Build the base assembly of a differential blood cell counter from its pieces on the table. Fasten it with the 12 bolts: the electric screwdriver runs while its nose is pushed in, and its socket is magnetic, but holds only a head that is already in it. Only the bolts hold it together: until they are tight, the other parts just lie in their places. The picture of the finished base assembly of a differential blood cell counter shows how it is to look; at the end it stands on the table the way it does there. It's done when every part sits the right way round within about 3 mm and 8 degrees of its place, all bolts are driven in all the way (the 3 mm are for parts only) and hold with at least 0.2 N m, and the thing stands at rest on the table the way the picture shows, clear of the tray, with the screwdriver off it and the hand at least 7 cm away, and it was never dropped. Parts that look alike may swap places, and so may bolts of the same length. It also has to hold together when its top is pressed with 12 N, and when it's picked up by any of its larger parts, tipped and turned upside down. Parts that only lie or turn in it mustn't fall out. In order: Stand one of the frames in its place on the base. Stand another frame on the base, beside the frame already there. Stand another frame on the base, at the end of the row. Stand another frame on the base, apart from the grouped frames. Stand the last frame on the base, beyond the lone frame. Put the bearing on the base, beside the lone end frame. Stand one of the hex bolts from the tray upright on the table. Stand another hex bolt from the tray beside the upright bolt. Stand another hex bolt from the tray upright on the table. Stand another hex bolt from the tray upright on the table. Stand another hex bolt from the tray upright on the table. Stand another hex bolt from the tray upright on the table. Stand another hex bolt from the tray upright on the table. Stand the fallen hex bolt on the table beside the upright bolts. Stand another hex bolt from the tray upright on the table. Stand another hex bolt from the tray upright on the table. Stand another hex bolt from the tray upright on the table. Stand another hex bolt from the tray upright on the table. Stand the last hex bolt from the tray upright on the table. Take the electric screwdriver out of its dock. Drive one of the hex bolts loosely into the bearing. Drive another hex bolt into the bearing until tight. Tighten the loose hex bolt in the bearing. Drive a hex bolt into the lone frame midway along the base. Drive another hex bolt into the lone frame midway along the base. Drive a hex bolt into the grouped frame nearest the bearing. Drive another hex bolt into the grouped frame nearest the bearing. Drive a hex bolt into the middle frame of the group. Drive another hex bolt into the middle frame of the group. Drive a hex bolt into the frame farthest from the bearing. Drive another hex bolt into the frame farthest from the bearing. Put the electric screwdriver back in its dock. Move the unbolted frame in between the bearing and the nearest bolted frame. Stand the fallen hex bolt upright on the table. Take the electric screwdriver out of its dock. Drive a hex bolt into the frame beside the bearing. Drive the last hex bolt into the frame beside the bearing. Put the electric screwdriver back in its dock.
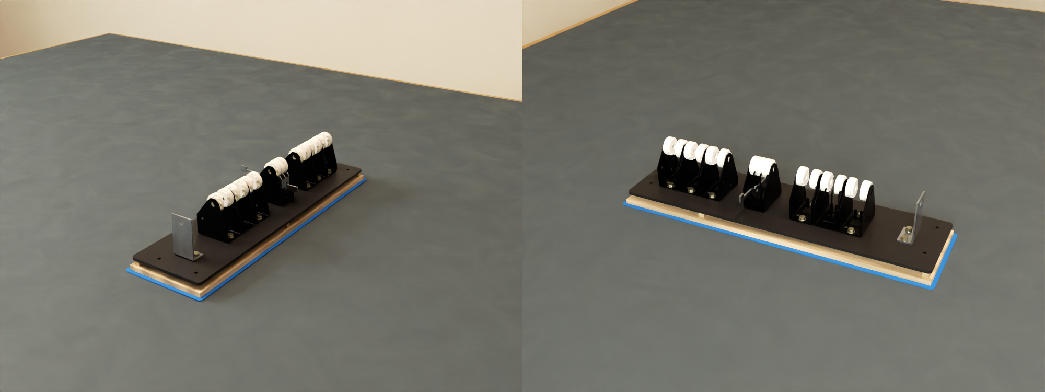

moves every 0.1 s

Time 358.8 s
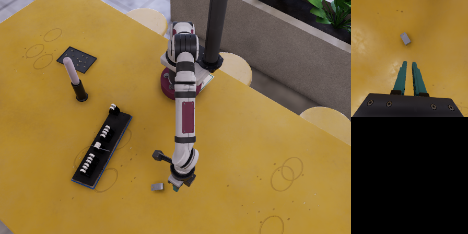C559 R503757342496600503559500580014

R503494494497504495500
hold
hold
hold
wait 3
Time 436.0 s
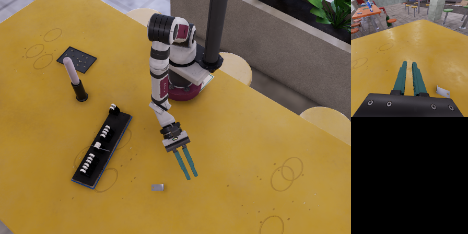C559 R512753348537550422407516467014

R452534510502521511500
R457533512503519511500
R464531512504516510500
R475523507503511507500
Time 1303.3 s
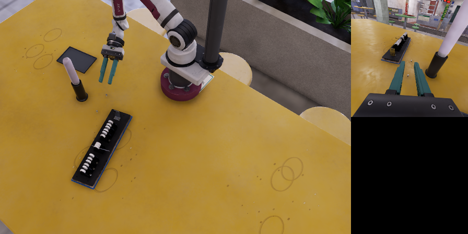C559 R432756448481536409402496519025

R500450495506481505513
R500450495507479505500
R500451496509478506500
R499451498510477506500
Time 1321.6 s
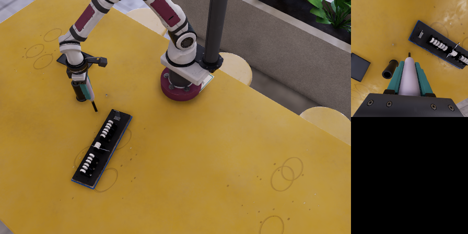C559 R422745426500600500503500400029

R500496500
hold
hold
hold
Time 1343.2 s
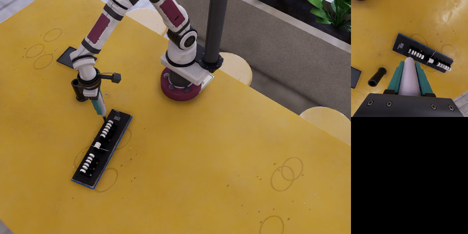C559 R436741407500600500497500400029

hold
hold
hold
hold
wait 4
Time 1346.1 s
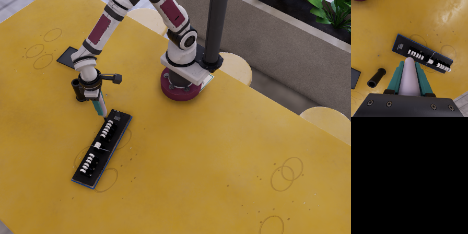C559 R437742407500600500497500400029

R501503500
hold
hold
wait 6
R500501500
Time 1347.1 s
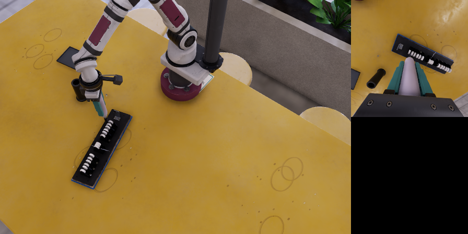C559 R437743407500600500497500400029

R500503500
R500504500
R501505500
hold
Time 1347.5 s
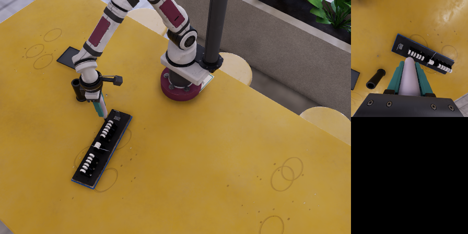C559 R437744407500600500497500400029

hold
hold
hold
R501503500
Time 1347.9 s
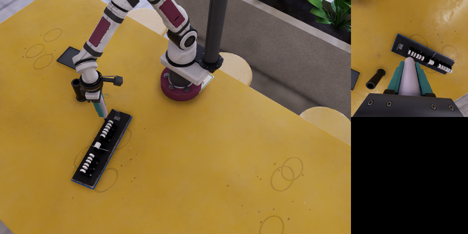C559 R437744407500600500497500400029

hold
hold
R500504500
hold
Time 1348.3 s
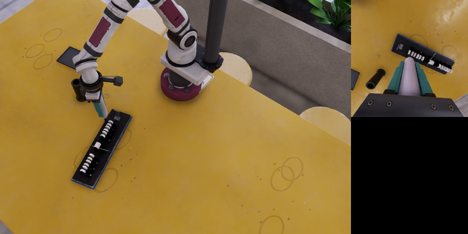C559 R437744407500600500497500400029

hold
hold
hold
hold
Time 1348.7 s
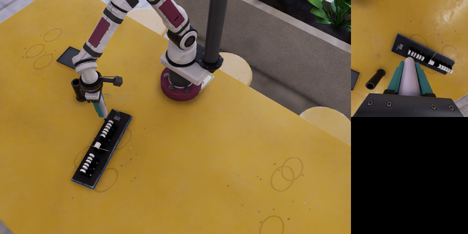C559 R437744407500600500497500400029

R501503500
hold
hold
hold
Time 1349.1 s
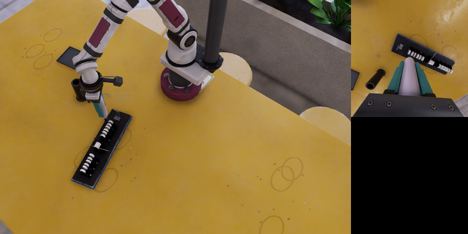C559 R437744407500600500497500400029

R501504500
hold
R501503500
hold
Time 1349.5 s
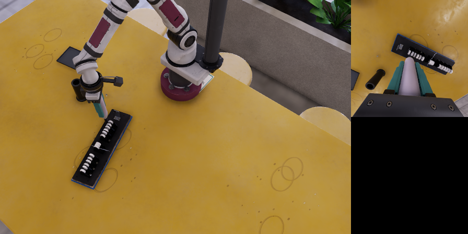C559 R437745407500600500497500400029

hold
R500504500
hold
hold
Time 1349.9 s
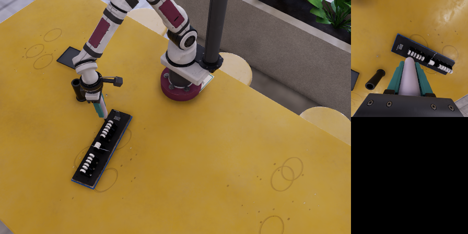C559 R437745407500600500497500400029

R501503500
hold
hold
hold
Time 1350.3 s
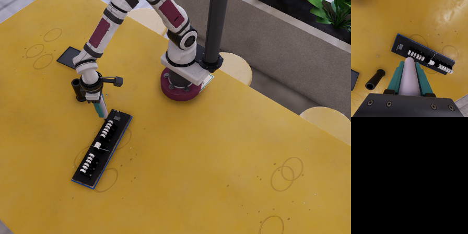C559 R437745407500600500497500400029

R501504500
hold
hold
hold
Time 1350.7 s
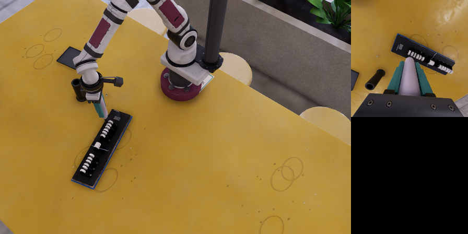C559 R437745407500600500498500400029

hold
hold
hold
hold
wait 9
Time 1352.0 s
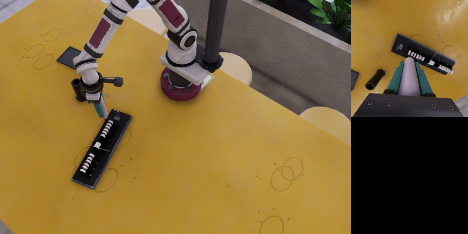C559 R437745407500600500497500400029

hold
R501502500
R501499500
R501495500
R500491500
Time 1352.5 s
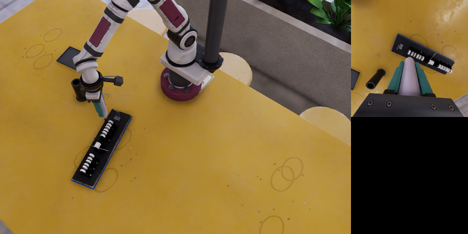C559 R437744407500600500497500400029

R499483500
R498474501
R496471507
R493470515
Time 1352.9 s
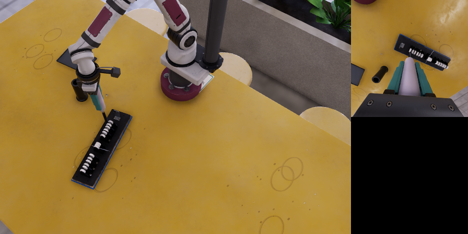C559 R436734409500600499497499400029

R489477526500501500500
R486487537
R485499545501501501500
R486508549502501501500
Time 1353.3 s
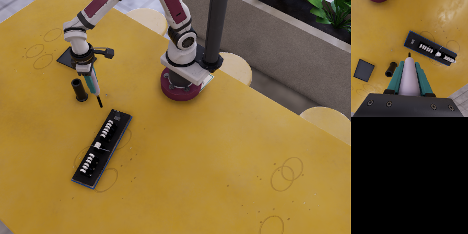C559 R430730424500600498496498400029

R489513550502502501500
R493515550
R496518545
R499521536502501501500
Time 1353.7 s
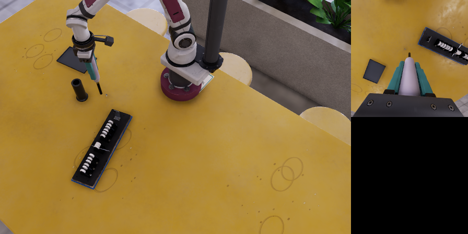C559 R428737442500600499494499400029

R501520523
R501514511
R500507503
hold
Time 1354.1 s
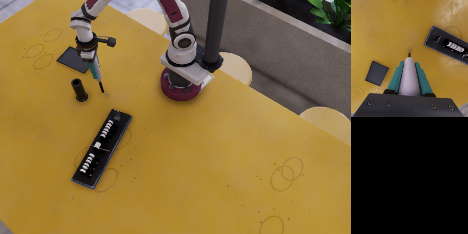C559 R428742447499600500493500400029

R500500500
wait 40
R501500500
R505504499
R508507498
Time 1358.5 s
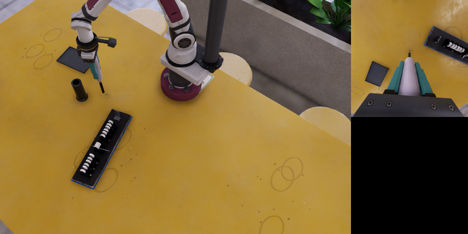C559 R429743446499600500493500400029

R508507498
hold
hold
hold
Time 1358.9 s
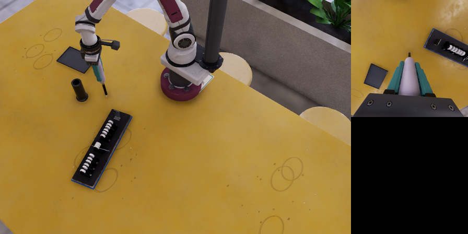C559 R431745446499600500494500400029

hold
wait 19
R500501500
R500502500
hold
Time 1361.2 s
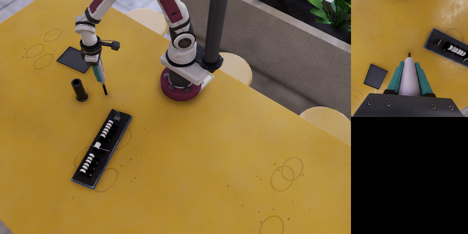C559 R431745446499600500493500400029

hold
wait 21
R500500500500498500500
R500500500500490500500
R500500500500479500500
